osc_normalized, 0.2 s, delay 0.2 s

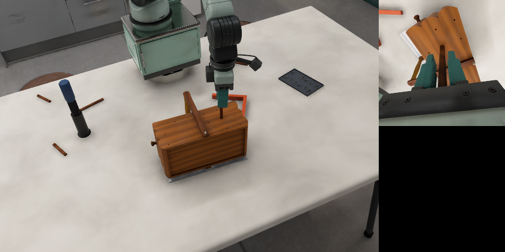R 518 10 226, -2 -3 -100, 94 -35 -1, 25. Camera 1240 -336 920, -67 22 -70, 38 92 -8

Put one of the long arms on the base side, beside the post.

[0.004, 0.021, -0.015, -0.382, 0.140, 0.001, 0.47]
